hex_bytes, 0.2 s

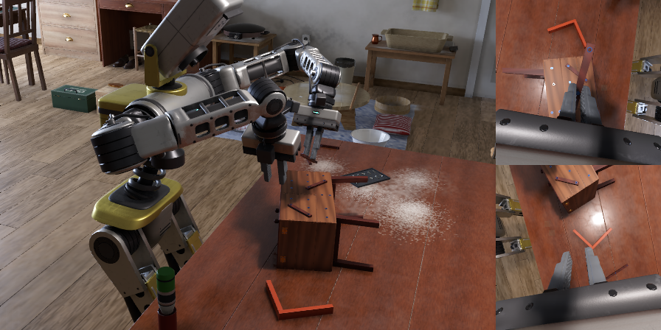R 70 535 1123, 13 94 32, 92 0 -38, 23. L 174 593 1381, -19 88 -44, -92 0 40, 9. Base. Camera 885, 1 41 91, 100 -2 0

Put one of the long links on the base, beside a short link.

800800800800800800CB368186185E7976CD8FEFFF800800800
